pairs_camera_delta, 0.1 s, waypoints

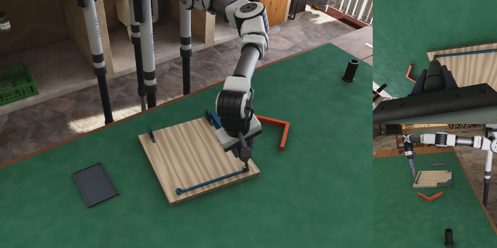R 159 71 1036, 24 52 82, -88 47 -4, 35. Base. Camera 896, 0 -74 -67

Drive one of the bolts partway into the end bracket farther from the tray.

position x=+19 y=-19 z=+11 rotation rx=-8.3 ry=-5.0 rz=+5.7 grip=-35 | base forward=+0 left=+1 turn_left=+0.0
